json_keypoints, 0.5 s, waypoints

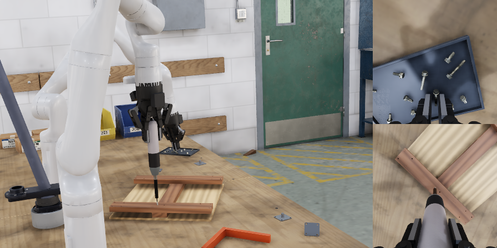R 299 -101 252, 0 0 -100, 97 26 0, 32. L 576 569 31, 16 7 -99, -45 90 -1, 8. Camera -75 -1509 584, 31 93 -21, 94 -33 -5
{"right": {"points": [298.8, -101.5, 371.5, 273.5, -107.9, 251.5, 323.9, -94.4, 251.5]}, "left": {"points": [557.5, 560.9, 148.8, 570.0, 581.9, 30.5, 582.5, 556.8, 30.7]}}

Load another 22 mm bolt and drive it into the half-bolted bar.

{"right": {"points": [298.5, -101.6, 370.1, 278.0, -106.7, 250.0, 319.0, -95.7, 250.1]}, "left": {"points": [559.2, 558.9, 145.9, 571.5, 580.5, 27.7, 584.4, 554.6, 27.8]}}
